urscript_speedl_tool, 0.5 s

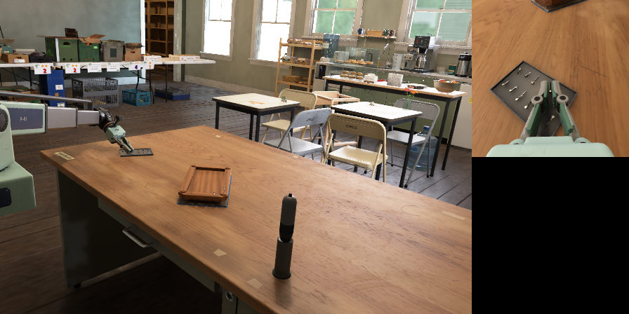R -460 555 1737, 71 53 -47, -55 0 -83, 6. Base. Camera 578, 2 31 95, 100 -6 0

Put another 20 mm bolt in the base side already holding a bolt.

speedl(in_tool([0.086, 0.039, 0.066, 0.00, -0.25, 0.01]), a=5)
rq_move(255)
set_base([0.000, 0.000, 0.000])
